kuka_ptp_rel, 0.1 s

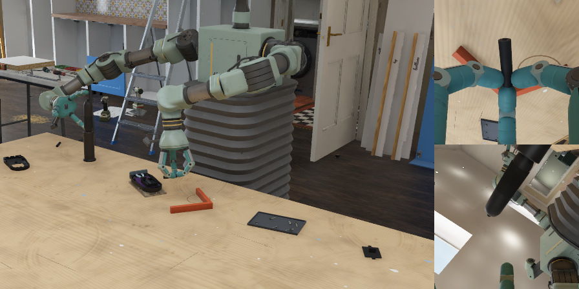R joints 46 70 -83 39 -45 138 -88, 396 -488 167, 26 97 0, -97 26 0, 142, tips 0 -82 146, 71 41 147, -71 41 147. L joints 91 20 -111 94 -127 95 -83, 516 111 80, 9 19 -98, -65 -73 -20, 7, tips 0 14 132, 10 -6 133, -8 -4 131. Torso joints 352. Base. Camera 1779 1178 689, -77 -56 -29, -59 80 3

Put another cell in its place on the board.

R: PTP_REL {A1 0.00, A2 0.02, A3 0.00, A4 0.05, A5 0.03, A6 -0.06, A7 0.04}
L: PTP_REL {A1 0.60, A2 -2.95, A3 -1.03, A4 -1.16, A5 0.92, A6 -0.03, A7 -4.85}
L: GRIP(0.0)
